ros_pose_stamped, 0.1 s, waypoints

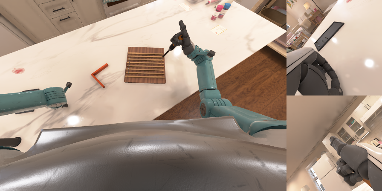R 515 -146 238, -30 94 15, 88 21 43, 0, tips 66 95 79, 22 38 60, 5 35 56. L 320 462 -3, 1 7 -100, -3 -100 -7, 0, tips 18 -39 106, 19 -51 108, 7 -45 63. Base. Head -4 68. Camera 136 -4 548, 37 -3 -93, -7 -100 0
right_pose: {position: {x: 0.5151, y: -0.1460, z: 0.2376}, orientation: {x: -0.255, y: -0.598, z: -0.573, w: 0.498}}
right_gripper: {position: 0.0000}
right_thumb: {thumb_x: 0.0656, thumb_y: 0.0946, thumb_z: 0.0794}
right_index: {index_x: 0.0222, index_y: 0.0378, index_z: 0.0601}
right_middle: {middle_x: 0.0048, middle_y: 0.0354, middle_z: 0.0563}
left_pose: {position: {x: 0.3203, y: 0.4618, z: -0.0030}, orientation: {x: -0.999, y: 0.015, z: -0.004, w: 0.034}}
left_gripper: {position: 0.0000}
left_thumb: {thumb_x: 0.0177, thumb_y: -0.0389, thumb_z: 0.1060}
left_index: {index_x: 0.0192, index_y: -0.0512, index_z: 0.1077}
left_middle: {middle_x: 0.0069, middle_y: -0.0450, middle_z: 0.0627}
base: {forward: 0.0000, left: 0.0000, turn_left: 0.000}
head: {pan: -0.068, tilt: 1.186}

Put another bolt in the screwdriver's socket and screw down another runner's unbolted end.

right_pose: {position: {x: 0.5151, y: -0.1461, z: 0.2374}, orientation: {x: -0.261, y: -0.599, z: -0.570, w: 0.498}}
right_thumb: {thumb_x: 0.0635, thumb_y: 0.0959, thumb_z: 0.0790}
right_index: {index_x: 0.0220, index_y: 0.0405, index_z: 0.0597}
right_middle: {middle_x: 0.0051, middle_y: 0.0396, middle_z: 0.0559}
left_pose: {position: {x: 0.3205, y: 0.4615, z: -0.0022}, orientation: {x: -0.999, y: 0.018, z: -0.004, w: 0.033}}
left_thumb: {thumb_x: 0.0177, thumb_y: -0.0358, thumb_z: 0.1061}
left_index: {index_x: 0.0182, index_y: -0.0560, index_z: 0.1076}
left_middle: {middle_x: 0.0069, middle_y: -0.0440, middle_z: 0.0648}
base: {forward: -0.0001, left: 0.0003, turn_left: 0.000}
head: {pan: -0.056, tilt: 1.187}
